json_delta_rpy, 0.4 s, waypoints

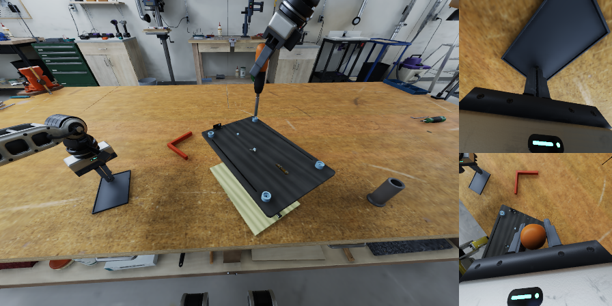R 585 -95 333, 21 44 -87, 90 -43 0, 34. L 482 413 15, 0 0 -100, -78 62 0, 2. Base. Head -2 42. Camera 123 -3 442, 74 -3 -67, -3 -100 0

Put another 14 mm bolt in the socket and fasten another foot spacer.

{"right": {"position": {"x": -2.9, "y": -0.9, "z": -5.1}, "rotation": {"roll": -0.1, "pitch": 0.0, "yaw": -0.1}, "grip": 0.22}, "left": {"position": {"x": 0.1, "y": 0.0, "z": -1.8}, "rotation": {"roll": 0.1, "pitch": 0.0, "yaw": 0.0}, "grip": 0.00}, "head": {"pan": -0.1, "tilt": 0.0}}
